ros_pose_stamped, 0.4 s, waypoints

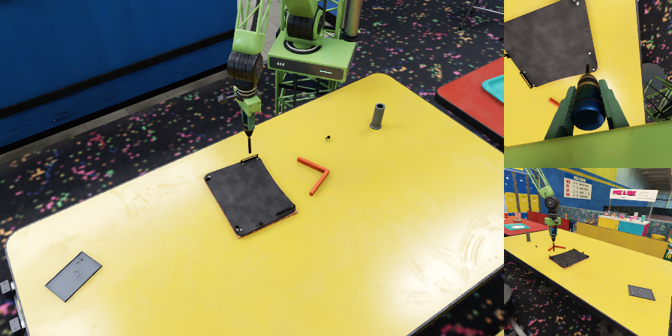R 722 -17 974, -1 0 -100, -70 -72 0, 36. Base. Camera 1764 400 1971, -63 -25 -73, -34 94 -3
pose: {position: {x: 0.7225, y: -0.0170, z: 0.9738}, orientation: {x: -0.926, y: 0.377, z: 0.003, w: 0.001}}
gripper: {position: 0.0358}
base: {forward: 0.0000, left: 0.0000, turn_left: 0.000}

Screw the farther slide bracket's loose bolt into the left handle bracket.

pose: {position: {x: 0.7351, y: -0.0464, z: 0.9478}, orientation: {x: -0.929, y: 0.371, z: 0.001, w: 0.001}}
gripper: {position: 0.0000}
base: {forward: -0.0005, left: 0.0003, turn_left: 0.000}
